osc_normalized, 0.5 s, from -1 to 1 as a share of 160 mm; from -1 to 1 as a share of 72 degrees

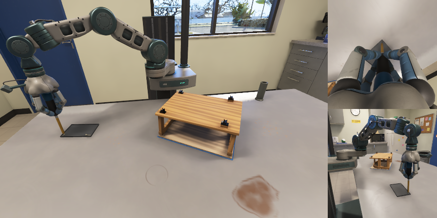R 414 -536 135, 1 0 -100, -99 11 -1, 16, tips 0 -17 154, 17 0 155, 0 18 155, -17 0 155. Base. Camera 1024 -125 448, -86 10 -51, 14 99 -4

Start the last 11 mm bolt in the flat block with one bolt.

[-0.089, 0.118, 0.007, -0.116, -0.085, 0.001, 0.99, 0.000, 0.000, 0.000, 0.000, 0.000, 0.000, 0.000, 0.000, 0.000, 0.000, 0.000, 0.000, 0.000, 0.000, 0.000]
